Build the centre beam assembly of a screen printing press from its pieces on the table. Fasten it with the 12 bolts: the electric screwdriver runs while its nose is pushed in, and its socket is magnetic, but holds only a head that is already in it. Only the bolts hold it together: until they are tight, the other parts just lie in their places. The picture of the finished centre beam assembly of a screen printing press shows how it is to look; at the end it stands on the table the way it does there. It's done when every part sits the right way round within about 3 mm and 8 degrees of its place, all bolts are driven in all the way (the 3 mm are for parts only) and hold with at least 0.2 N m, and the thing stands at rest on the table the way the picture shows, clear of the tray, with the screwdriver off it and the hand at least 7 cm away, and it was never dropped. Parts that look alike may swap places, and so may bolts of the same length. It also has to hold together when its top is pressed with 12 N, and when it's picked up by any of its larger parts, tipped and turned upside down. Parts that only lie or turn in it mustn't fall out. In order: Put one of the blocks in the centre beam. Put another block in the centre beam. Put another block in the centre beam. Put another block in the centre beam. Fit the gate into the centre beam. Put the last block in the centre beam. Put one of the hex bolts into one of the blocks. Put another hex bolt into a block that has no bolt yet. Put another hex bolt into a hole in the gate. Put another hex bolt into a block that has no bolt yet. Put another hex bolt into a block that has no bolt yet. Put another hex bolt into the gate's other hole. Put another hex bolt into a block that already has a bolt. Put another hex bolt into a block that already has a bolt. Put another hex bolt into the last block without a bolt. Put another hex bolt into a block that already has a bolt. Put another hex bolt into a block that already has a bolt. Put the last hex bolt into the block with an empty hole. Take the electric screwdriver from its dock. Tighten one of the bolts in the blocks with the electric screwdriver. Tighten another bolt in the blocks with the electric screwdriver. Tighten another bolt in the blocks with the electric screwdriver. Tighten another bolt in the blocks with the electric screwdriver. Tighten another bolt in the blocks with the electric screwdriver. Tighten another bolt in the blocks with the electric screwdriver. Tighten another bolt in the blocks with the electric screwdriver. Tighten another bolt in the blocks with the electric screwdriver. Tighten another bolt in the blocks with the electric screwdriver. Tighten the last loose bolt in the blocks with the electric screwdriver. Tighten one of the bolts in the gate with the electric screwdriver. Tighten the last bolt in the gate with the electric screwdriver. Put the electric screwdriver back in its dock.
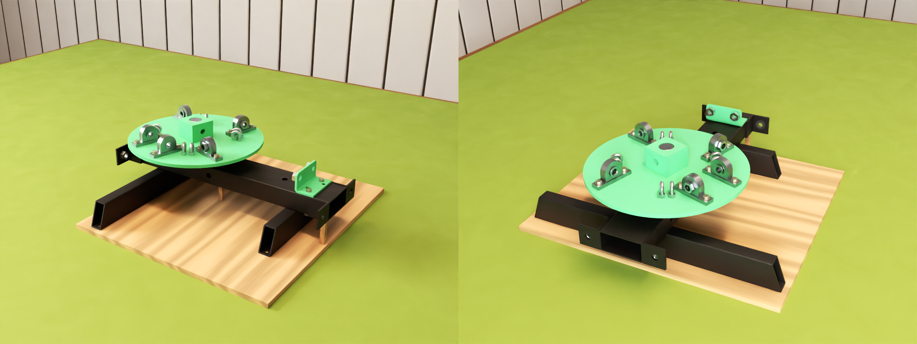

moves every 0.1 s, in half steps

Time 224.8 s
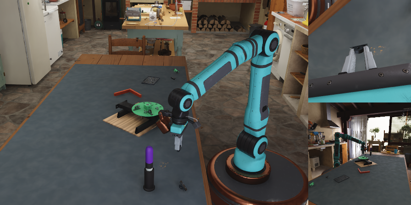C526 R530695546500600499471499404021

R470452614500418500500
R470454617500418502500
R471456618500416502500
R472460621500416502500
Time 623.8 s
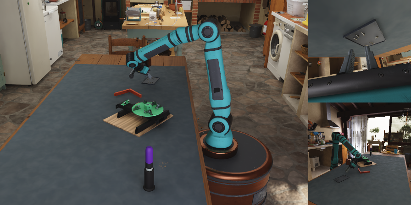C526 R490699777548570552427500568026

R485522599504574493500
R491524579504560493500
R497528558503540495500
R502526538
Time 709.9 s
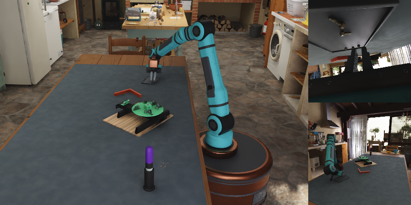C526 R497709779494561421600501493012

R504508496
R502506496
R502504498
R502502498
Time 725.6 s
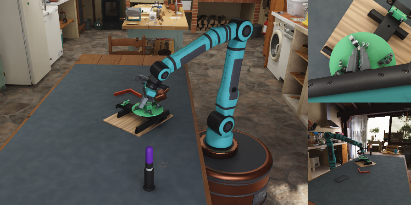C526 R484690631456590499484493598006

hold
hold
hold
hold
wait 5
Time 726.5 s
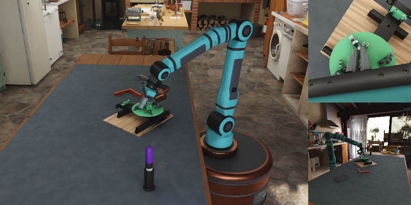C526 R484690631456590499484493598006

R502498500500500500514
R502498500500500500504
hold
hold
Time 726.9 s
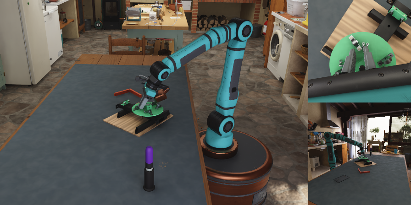C526 R484690631456590499484493598020

hold
hold
hold
hold
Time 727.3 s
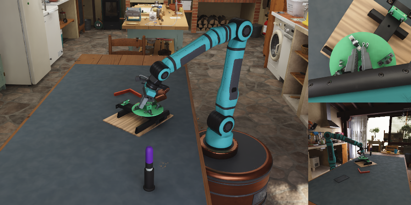C526 R484690631456590499484493598010

hold
hold
hold
hold
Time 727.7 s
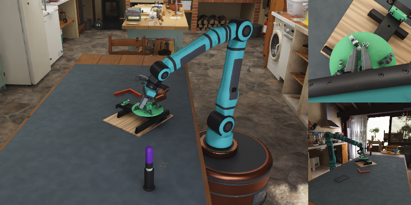C526 R484690631456590499484493598010

hold
hold
hold
hold
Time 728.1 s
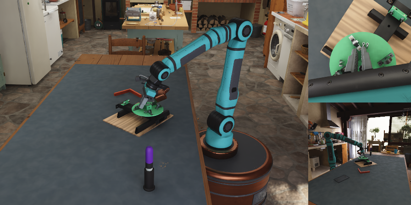C526 R484690631456590499484493598010

hold
hold
hold
hold
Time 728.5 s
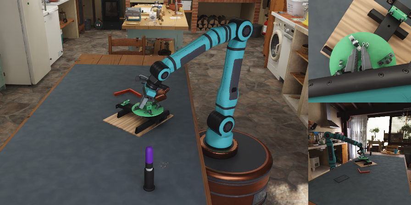C526 R484690631456590499484493598010

hold
hold
hold
hold
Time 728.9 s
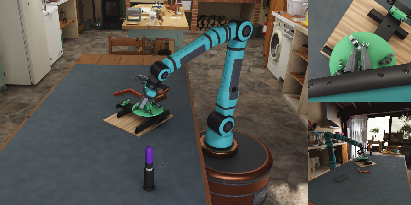C526 R484690631456590499484493598010

hold
hold
hold
hold
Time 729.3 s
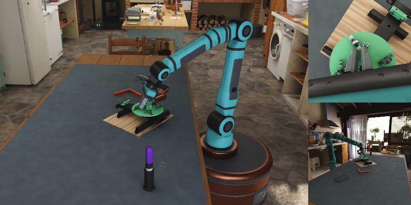C526 R484690631456590499484493598010

hold
hold
hold
hold
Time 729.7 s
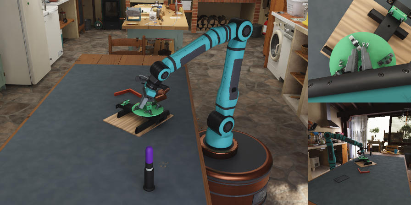C526 R484690631456590499484493598010

hold
hold
hold
hold
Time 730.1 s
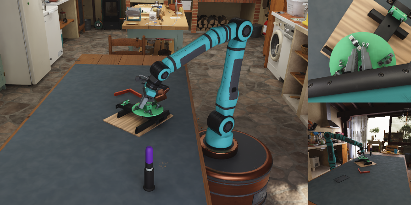C526 R484690631456590499484493598010

hold
hold
hold
hold
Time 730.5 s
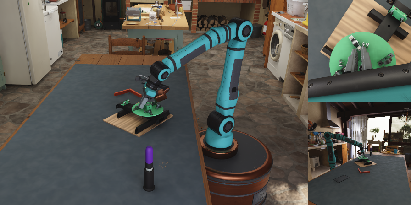C526 R484690631456590499484493598010

hold
hold
hold
hold
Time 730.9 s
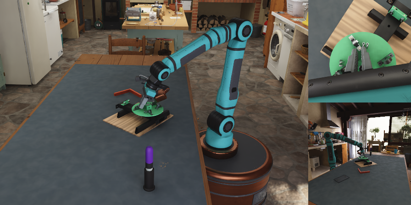C526 R484690631456590499484493598010

hold
hold
hold
hold
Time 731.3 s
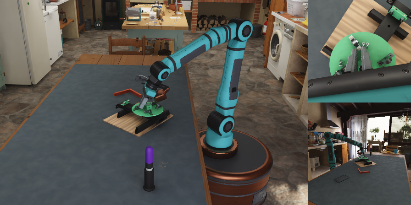C526 R484690631456590499484493598010

hold
hold
hold
hold
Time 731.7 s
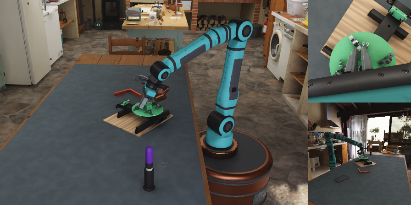C526 R484690631456590499484493598010

hold
hold
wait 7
R502490502
R502472502
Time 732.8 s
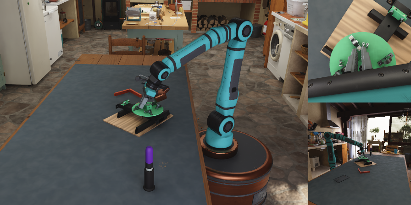C526 R484689631456590499484493598010

R502458511500506502500
R503454531498520502500
R506462555497538504505
R507472575498558504500
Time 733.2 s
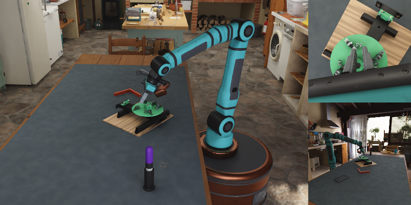C526 R484683637455589504497494600015

R508480589500574504500
R510486598500582504500
R509490606501584506505
R511492613501586506500
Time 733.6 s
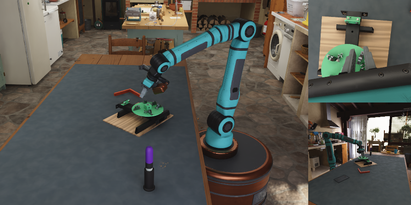C526 R485681652460589522540495591020

R511494615504586505504
R512498615505586504500
R512502617505586504500
R512504620504586505500
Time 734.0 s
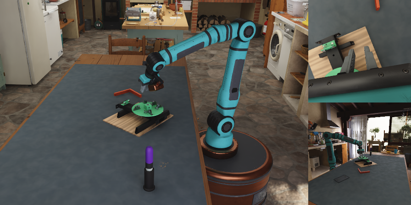C526 R487681671473588540578495562024

R512506624504586504500
R511506627505586503500
R511506628505586503505
R511506631506586502500
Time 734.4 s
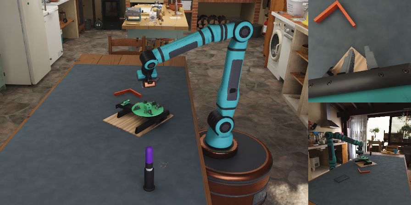C526 R488682691494587550598496519029

R512508631508586502500
R514508631508586501497
R513510632508586500500
R513510631506586499500
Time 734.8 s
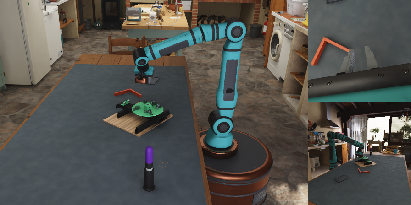C526 R489684710515585550597497477026

R511512631506586499500
R511514631506586498500
R512516631505586497500
R513518632505586497500
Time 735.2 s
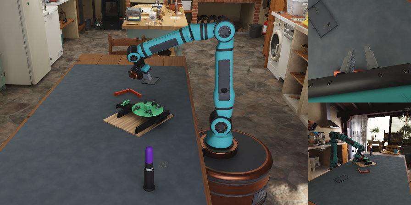C526 R491687734540584537571497429026

R512518631504584496500
R514518630505584494500
R513520626506584495500
R514522625505584496500
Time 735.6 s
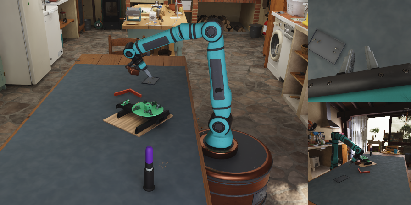C526 R493690755555582515530498405026

R514522621504584495500
R512522618501584494500
R512522614501584494500
R512524612502584494500
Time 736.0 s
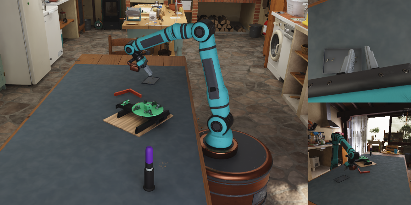C526 R495694774558580488482498402026

R511526607501584494500
R511530602500584494500
R511532596499580496500
R509534586500574496500
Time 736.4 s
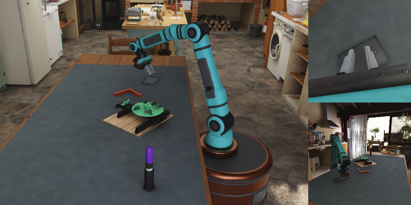C526 R496699791549578462439499421026

R508536568499560496500
R509540545500538497500
R509540525
R506526511
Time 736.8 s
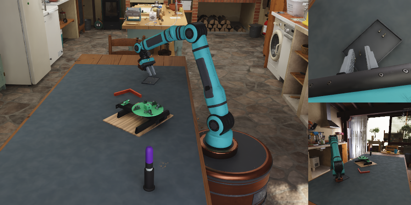C526 R497706799540578451423500436026

hold
hold
hold
hold
R501498498
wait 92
R501498498500500500486
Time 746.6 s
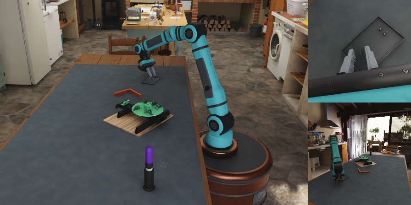C526 R497707799540578452423500436026

R504504498500502500500
R505510497
R505514497
R504512498499502502500
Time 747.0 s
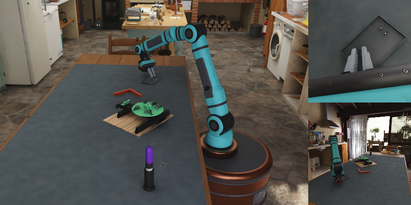C526 R498709799540578451423500436012

R503510497
R503506497
R503504497
hold
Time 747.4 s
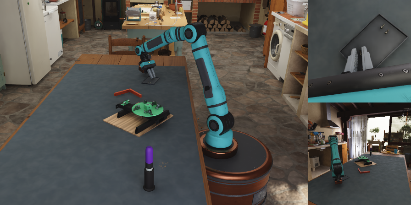C526 R498710799539578451422499437012

hold
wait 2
R503498497502500501488
hold
hold
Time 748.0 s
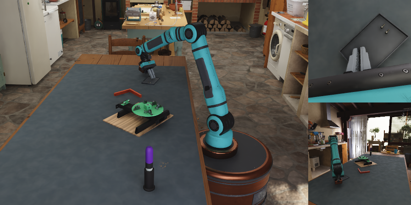C526 R498711799539578451422499437006

hold
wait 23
R501494498
R502482488500498500500
R499470476503492503500
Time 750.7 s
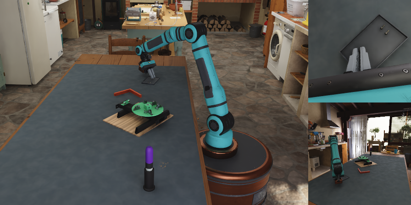C526 R498710798539578451423499436006

R497464453509476508500
R495464434514458514500
R493466411517442520500
R494466397518432524500
